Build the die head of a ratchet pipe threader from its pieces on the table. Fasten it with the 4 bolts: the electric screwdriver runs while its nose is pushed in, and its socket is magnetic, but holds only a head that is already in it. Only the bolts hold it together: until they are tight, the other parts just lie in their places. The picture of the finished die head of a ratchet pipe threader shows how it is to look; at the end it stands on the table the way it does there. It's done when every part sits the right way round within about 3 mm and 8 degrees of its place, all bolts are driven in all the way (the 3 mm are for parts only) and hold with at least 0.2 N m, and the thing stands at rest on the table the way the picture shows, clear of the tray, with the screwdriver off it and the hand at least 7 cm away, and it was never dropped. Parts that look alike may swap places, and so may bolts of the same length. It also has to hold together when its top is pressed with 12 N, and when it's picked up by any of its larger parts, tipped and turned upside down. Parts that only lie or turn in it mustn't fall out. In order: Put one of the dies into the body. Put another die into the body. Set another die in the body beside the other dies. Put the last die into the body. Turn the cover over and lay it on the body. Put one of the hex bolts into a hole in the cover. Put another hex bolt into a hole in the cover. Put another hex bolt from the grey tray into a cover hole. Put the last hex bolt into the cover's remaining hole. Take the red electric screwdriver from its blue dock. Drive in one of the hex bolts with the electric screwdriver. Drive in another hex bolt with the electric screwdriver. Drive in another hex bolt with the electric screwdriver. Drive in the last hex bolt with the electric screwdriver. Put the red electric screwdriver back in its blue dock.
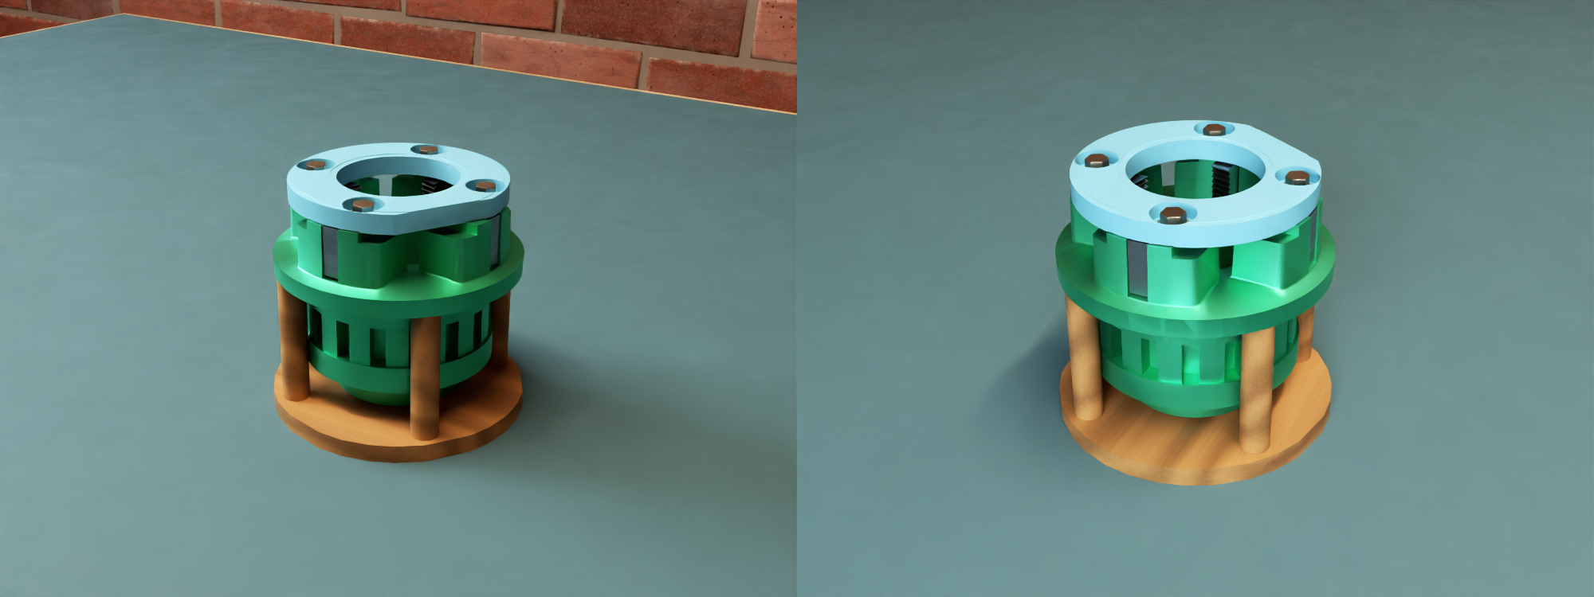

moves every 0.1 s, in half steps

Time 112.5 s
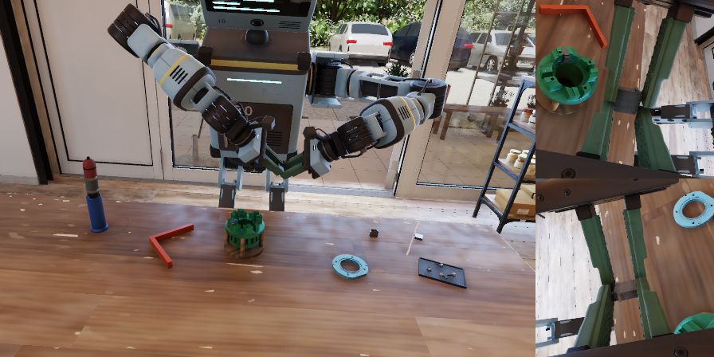C526 R514595463568570522496533406024e420517484 L516598464426561528507465594022e615550496

hold
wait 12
L500500500500500500515
L500500500500500500514
hold
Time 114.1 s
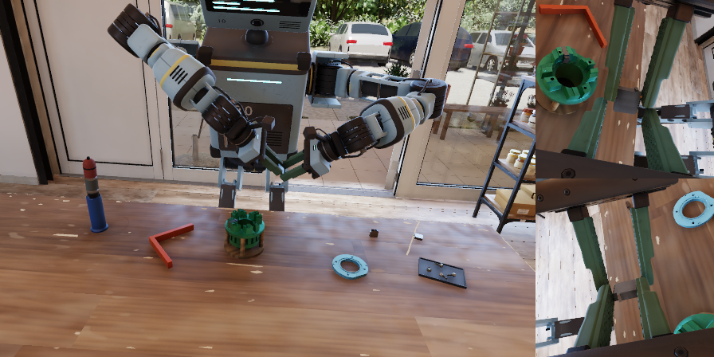C526 R514595463568570522496533406024e420517484 L516598464426561528507465594036e615550496

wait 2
R498498500 L502498500
R496496498 L504496498
R490494494498496502500 L514488496
R482496490494494506500 L526482492500500498500
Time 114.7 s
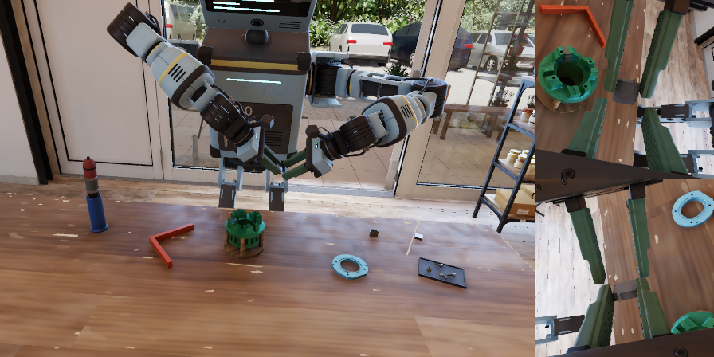C526 R512595462567571522497532405024e419516485 L518597463426561528507465594036e616550496

R474508482484484512500 L544486490496500494500
R470526472474474518500 L560496493494500490503
R466546462468464524500 L576516499490502482500
R466560460466456530500e538520486 L586536507488504474496e530484536
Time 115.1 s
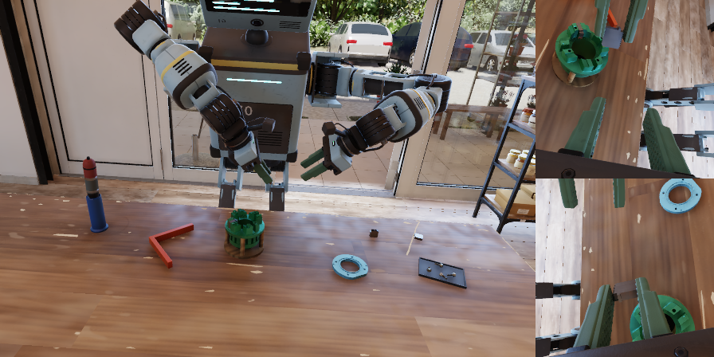C526 R507600456555581520511517402024e424515485 L529597462431568526505469595039e621548502

R464566456466450532500e532540480 L594552513486504468500
R467564454468450532500e528548478 L596556515484504468500
R470562460474456528500e526552480 L596558515484504466500e528498542
R476556466478464524500e526544486 L596554511484504466497
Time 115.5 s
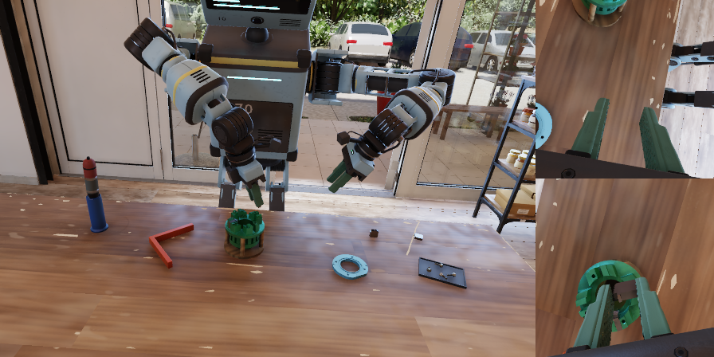C526 R499615446526595514547500412024e430524481 L552610465453586518501480598029e627545511

R484560482488474518500 L600562515486504466500e526512540
R494534488492486510500e506534490 L600548511484506466500
R498518494 L598546511484506466500e518496540
R494526504 L598562517488504464497
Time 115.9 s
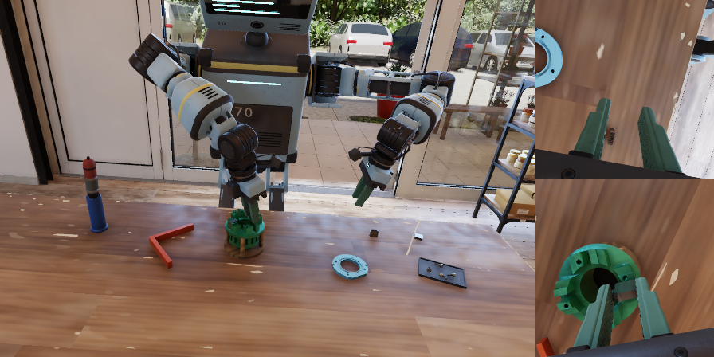C526 R497622444519598512555499416024e432533478 L574621468476597509501491600026e633549520

R502500496e496504500 L594550511484504466500
L590562517488504468500
L572556509490504476500
L550560507494504482500
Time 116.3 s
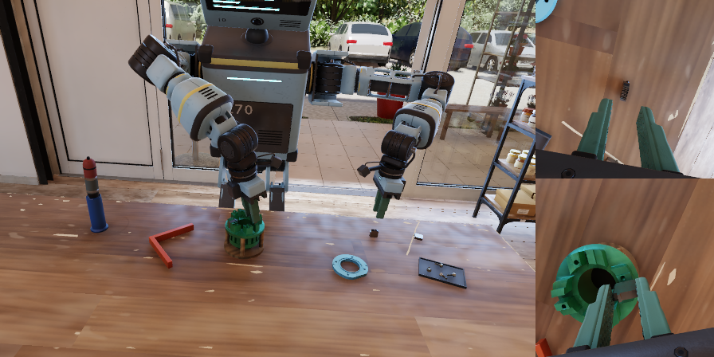C526 R498623444519597512555499416024e432533478 L591634471496600502503499600026e635550527

L528554504496502490500
L510546500498500496500
L502532500498500498500
L500518500
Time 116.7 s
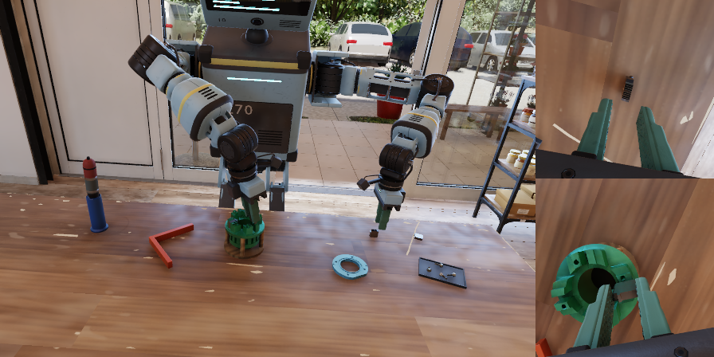C526 R497623444519597512554499416024e432533478 L593642471500600500504500600026e635553526

hold
hold
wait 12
R498504500
R498508500
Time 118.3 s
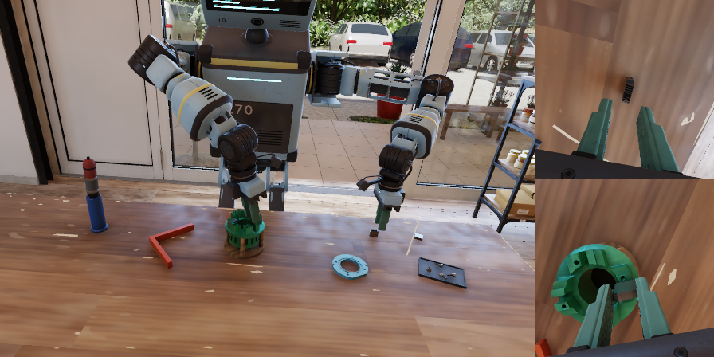C526 R498623444519597512554499416024e432533478 L593643471500600500504500600026e635553526

R498510500
R498506498
R498504498
hold
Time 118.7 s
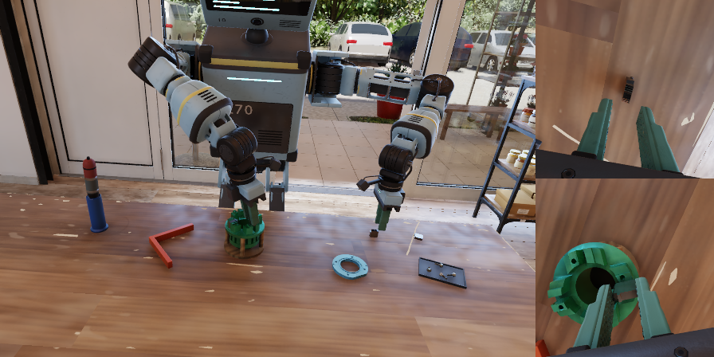C526 R497625444519597512554499416024e432534478 L593643471500600500504500600026e635553526

R500502500
R500502500496500504500
R500502500494500510500
R502502500492500514500
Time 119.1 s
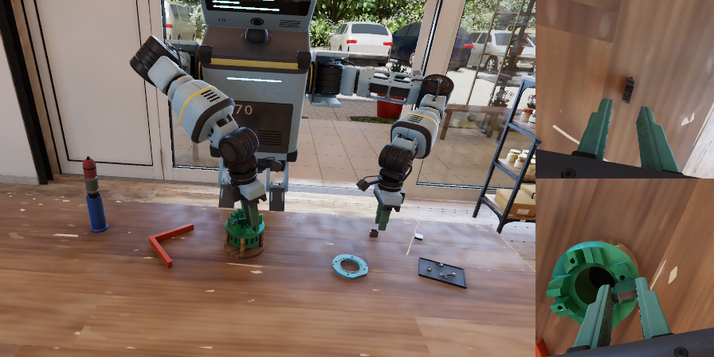C526 R497625444516598510554499416024e434533478 L593643471500600500504500600026e635553526

R502504500490500514500e524490504
R502504502490500514500
R502504502490500514500e522496502
R502510502492500512500 L500502502
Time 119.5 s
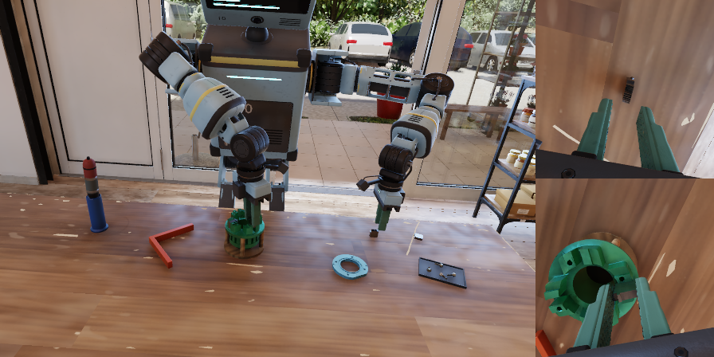C526 R497626444505600502555499416024e439531479 L593643471500600500504500600026e635553526

R502508500496500508500e508508498
R502506500 Le500498498
R498512502e494518496
R502504498 Le498488496
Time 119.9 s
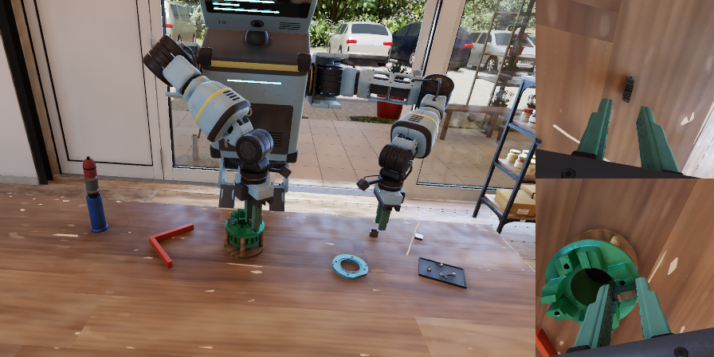C526 R498628444502600500555499416024e440533479 L593642470500600499504501600026e635552526

R500518502
R500514502
R502500500500500500500 L500500500500500500500
R500506502
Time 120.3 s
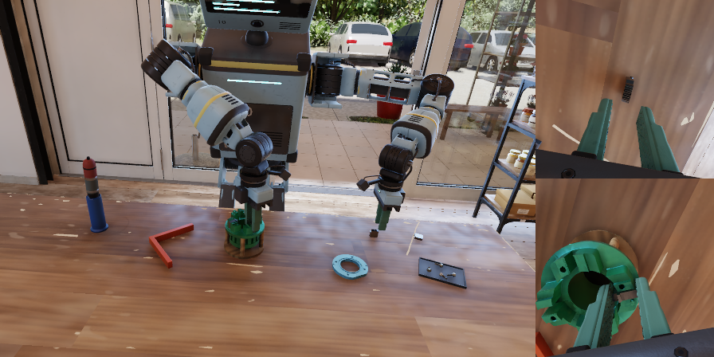C526 R497630444502600501555500416024e440536478 L593643471500600500504500600026e635553526

hold
hold
hold
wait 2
R502500500498500500515
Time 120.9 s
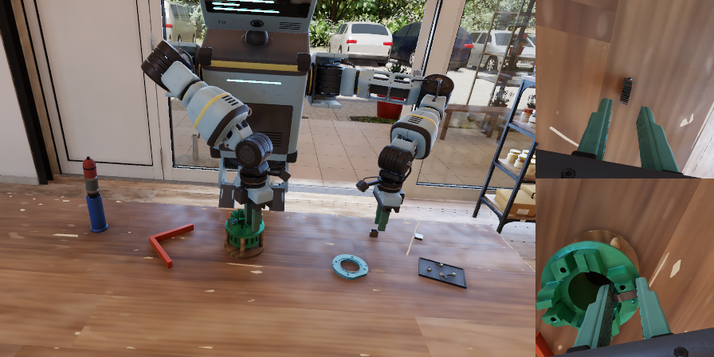C526 R497631445502600501554500416024e440536478 L593644471500600500504500600026e635553525

R502500500498500500508
hold
hold
hold
R498500502
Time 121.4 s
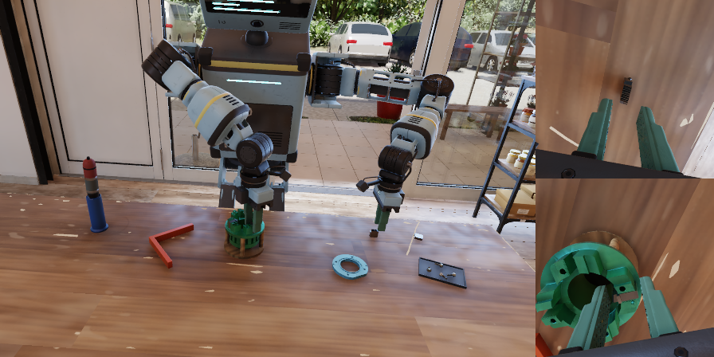C526 R498631445502600500555499416032e440536478 L593644471500600500504500600026e635553525

R496500504
R496500504
R496500504
hold
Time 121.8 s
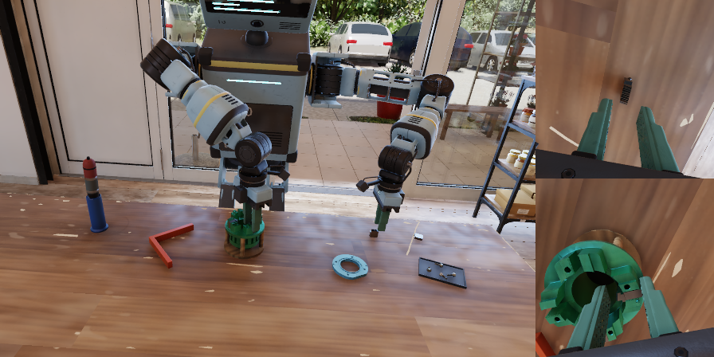C526 R497631445502600500554499416032e439535478 L593644471500600500504500600026e635553525

R498500502
R498502504
R498502504
R496502504
R500500500
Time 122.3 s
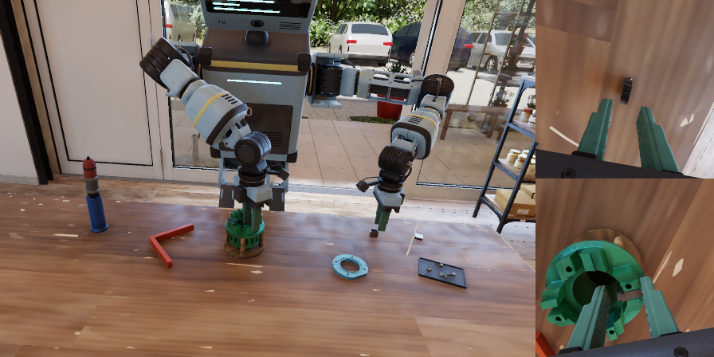C526 R497631446502600500555499416032e439534478 L593644471500600500504500600026e635553525

hold
hold
hold
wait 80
L500502500
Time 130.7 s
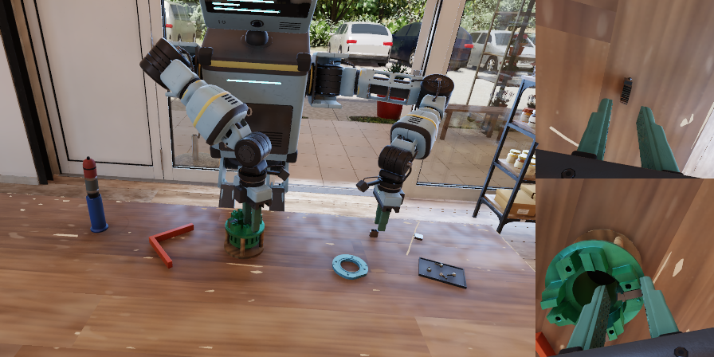C526 R497631446502600500554499416032e439535478 L593644471500600500504500600026e635553525

R500494500 L500506500
R502480498 L500512500e500510500
R502466496 L500520500
R500456498 L502526500
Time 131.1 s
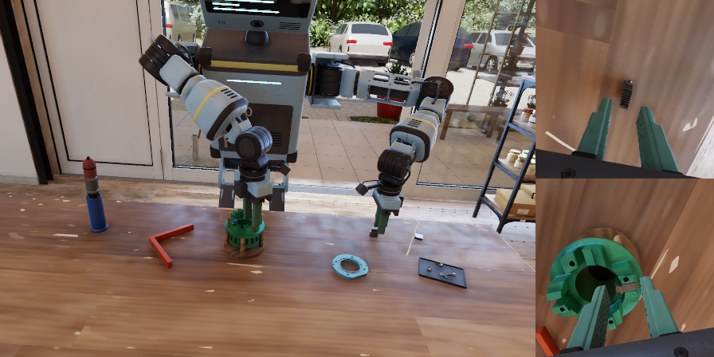C526 R497626445501600500555499416032e439533478 L593647471500600500504500600026e635555525

R500458500 L500528500
R500472500 L500524502
R500486500 L500518500
R500494500 L500510498
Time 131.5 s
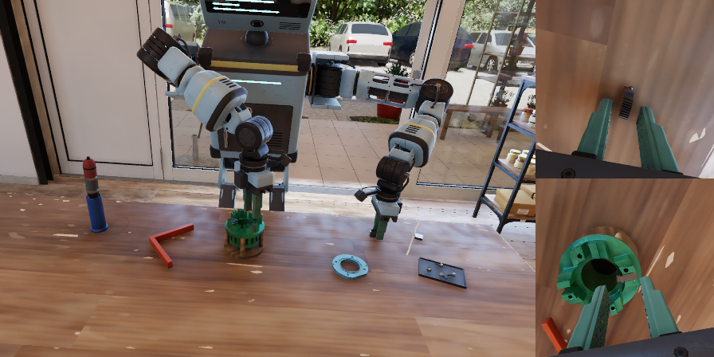C526 R497620445502600500555499416032e437529479 L593652471500600501504499600026e634556523

hold
L500500500
L500500500500500500474
hold
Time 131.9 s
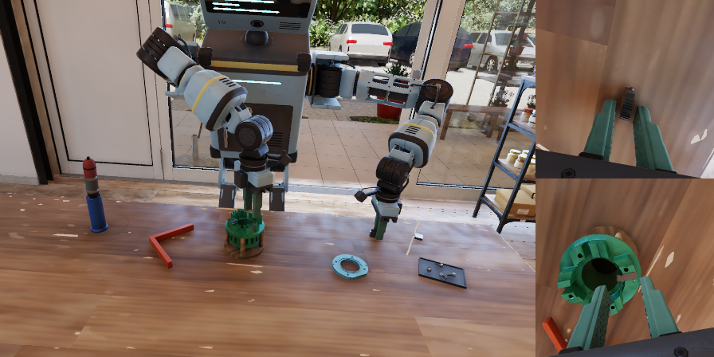C526 R497620445502600500555499416032e437529479 L593652471500600500504500600012e634556523

hold
hold
hold
hold
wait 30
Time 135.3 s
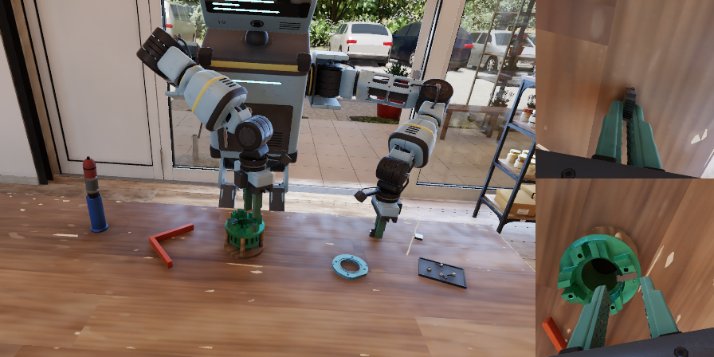C526 R497620445502600500555499416032e437529479 L593652471500600501504499600007e634556523

R500500500500498500500
R502498500500494498500 L500496500
R502496502500486498500 L498486502
R504490506498470496500 L498470502
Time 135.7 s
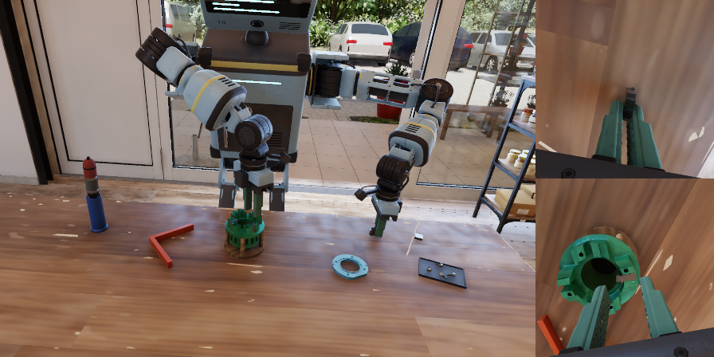C526 R497619445503600500561498421032e437529479 L593650471500600500504500600007e634556523

R504484510496454496505 L492454500502502504500
R506478512494440494500 L476444498504504510500
R508476512494432494497 L454442495506504516500
R508476512494428494500 L428446493510508526500
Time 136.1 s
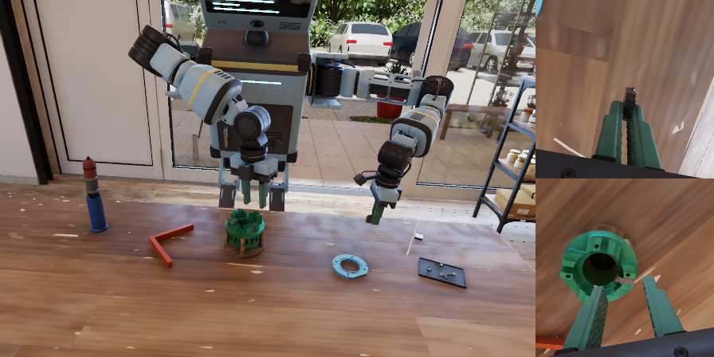C526 R499615448507600498589492456037e432528480 L586638471491600504506497600007e635554525

R508476512492428494500 L408448491514512534500
R508476512490428496500 L398448491514514538500e482488462
R508476514490428496503 L394450491512512542500
R508476514488428496500 L392450489512512544500
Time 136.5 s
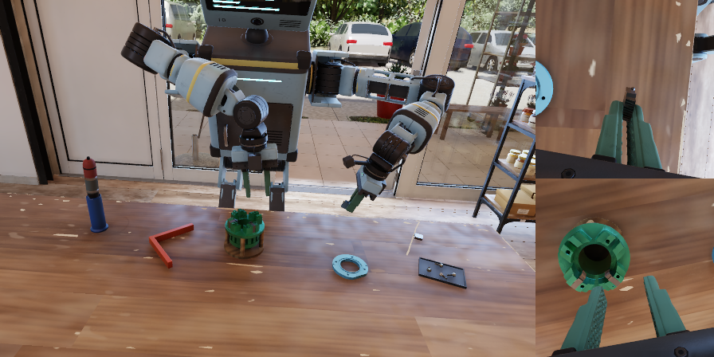C526 R500609451513599496599488509039e427526480 L564627469464592515518491598007e631552518

R506480514488430496497 L394454491512512542500
R508474512486430496500 L394446489510512542500e475504456
R506474512486428496500 L394446489510510544500
R508476512486430498500 L396444489507510544500
